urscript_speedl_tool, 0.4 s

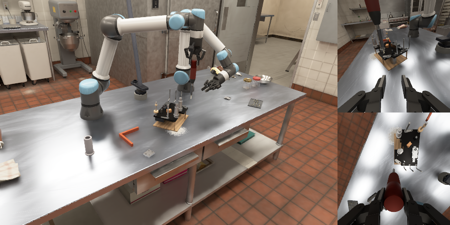R 173 396 1441, 1 100 2, -93 0 38, 36. L 287 618 1563, -77 40 -50, -51 9 86, 34. Camera 775, 2 46 89, 100 -4 0

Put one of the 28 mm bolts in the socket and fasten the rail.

speedl(in_tool([0.109, 0.169, 0.008, 0.00, 0.00, 0.00]), a=5) # right
rq_move(254) # right
speedl(in_tool([-0.064, -0.029, -0.089, -0.39, -0.04, 0.57]), a=5) # left
rq_move(154) # left
